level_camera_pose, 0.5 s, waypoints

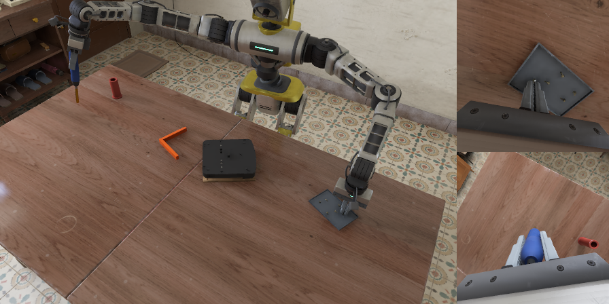R -577 673 1154, -39 91 -12, -21 4 98, 30. L 414 971 705, 0 100 0, -86 0 51, 2. Base. Camera 1748, 1 70 71, 100 -1 0
R356668538461591488479504598030 L603743426500600500414500551002 B500500500

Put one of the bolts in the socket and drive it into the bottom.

R376667531473595482464507593000 L597734430494600503421493561000
